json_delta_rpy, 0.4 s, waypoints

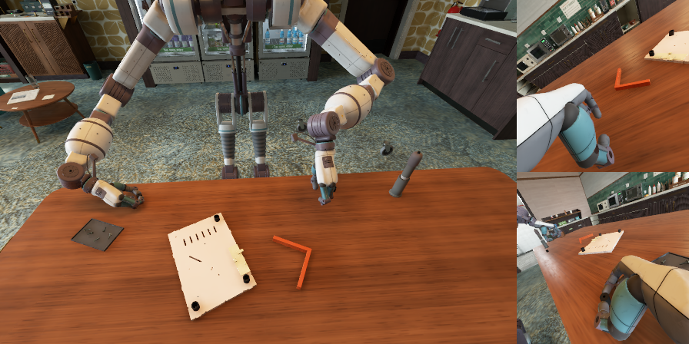R 457 -420 764, -39 64 -67, 85 52 0, 5, tips 24 38 132, 27 73 135, 9 53 89. L 563 277 846, 0 0 -100, -99 -11 0, 23, tips 24 -28 133, 25 -89 135, 9 -54 93. Base. Camera 1112 38 1487, -73 3 -68, 5 100 -2

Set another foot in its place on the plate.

{"right": {"position": {"x": -0.3, "y": 0.1, "z": -0.3}, "rotation": {"roll": 0.0, "pitch": 0.0, "yaw": 0.1}, "grip": 0.00, "thumb": {"thumb_x": 1.1, "thumb_y": 4.5, "thumb_z": -0.8}, "index": {"index_x": 0.8, "index_y": -4.8, "index_z": -1.9}, "middle": {"middle_x": 0.0, "middle_y": 0.2, "middle_z": -6.8}}, "left": {"position": {"x": -65.0, "y": 66.4, "z": -1.0}, "rotation": {"roll": 0.0, "pitch": 0.2, "yaw": 5.3}, "grip": 0.20, "thumb": {"thumb_x": -0.1, "thumb_y": 0.8, "thumb_z": 0.2}, "index": {"index_x": 0.0, "index_y": -0.1, "index_z": 0.0}, "middle": {"middle_x": 0.0, "middle_y": 0.2, "middle_z": -0.5}}, "base": {"forward": -0.1, "left": 0.0, "turn_left": 0.0}}
